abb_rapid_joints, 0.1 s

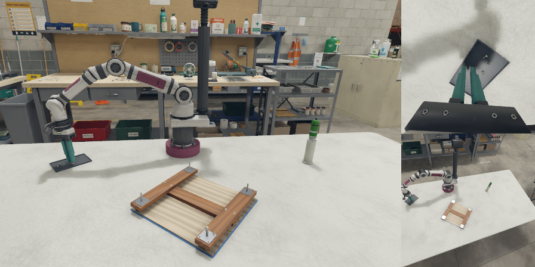R joints 81 60 66 -13 69 102, 100 -490 788, 8 10 -99, -43 -90 -12, 10. Camera 1093 -66 1278, -92 13 -36, 13 99 2
MoveAbsJ [81.1,60.4,66.2,-12.5,68.6,101.9], vmax, fine, tool0;
g_MoveTo 10.0;

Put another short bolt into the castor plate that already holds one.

MoveAbsJ [80.7,61.5,65.5,-12.3,68.1,102.2], vmax, fine, tool0;
